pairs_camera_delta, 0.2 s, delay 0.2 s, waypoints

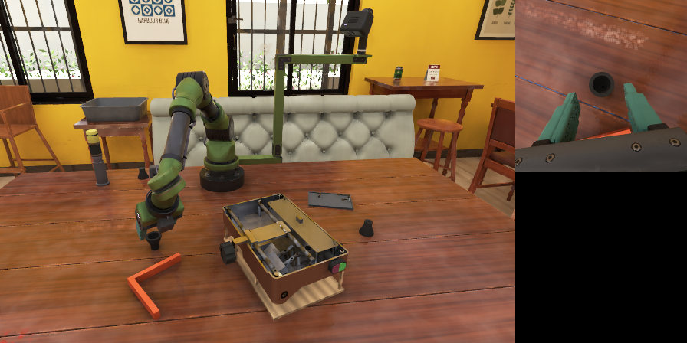R -257 143 773, -36 55 76, 80 -24 55, 60. Camera 535, 1 -91 -42

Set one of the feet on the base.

position x=-12 y=+19 z=+27 rotation rx=+0.0 ry=+0.0 rz=-0.1
